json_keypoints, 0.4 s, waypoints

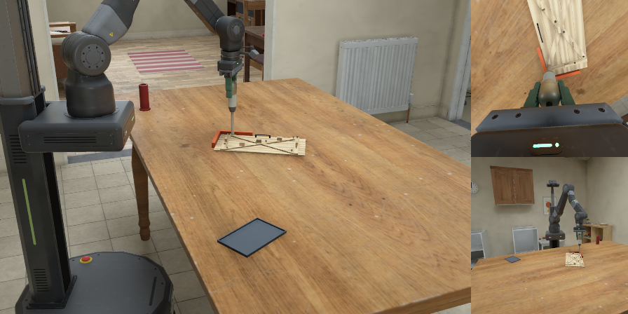R 497 220 931, 1 1 -100, -35 -94 -1, 34. Base. Camera 452 -1508 1420, 3 92 -39, 100 -3 0
{"arm": {"points": [495.9, 218.3, 1051.4, 506.4, 245.0, 931.8, 487.5, 194.5, 931.0]}, "base": [0.0, 0.0, 0.000]}

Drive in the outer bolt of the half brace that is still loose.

{"arm": {"points": [580.8, 145.5, 1035.7, 550.6, 185.7, 926.2, 542.6, 166.1, 923.3]}, "base": [-0.1, -0.1, 0.000]}
